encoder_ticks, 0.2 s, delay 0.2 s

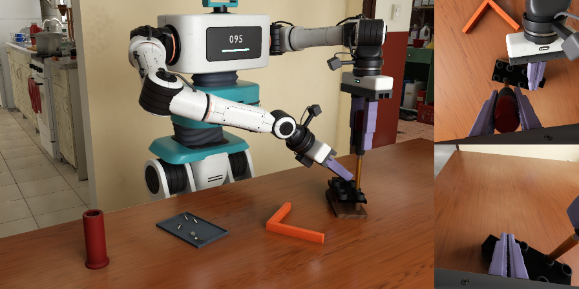R joints 74 24 -101 93 -102 22 -6, 487 115 62, 21 76 -62, 97 -26 1, 2. L joints 96 13 -91 65 -86 93 127, 557 71 179, 1 1 -100, -97 26 0, 32. Torso joints 329. Base. Camera 1189 -802 480, -78 55 -29, 58 82 0
2890,2318,901,3101,892,2303,1982,2,3136,2196,1009,2784,1073,3102,3492,32,329,0,0,2048

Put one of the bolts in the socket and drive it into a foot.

2887,2312,895,3092,893,2311,1982,6,3127,2195,1008,2778,1074,3096,3486,22,328,0,0,2048
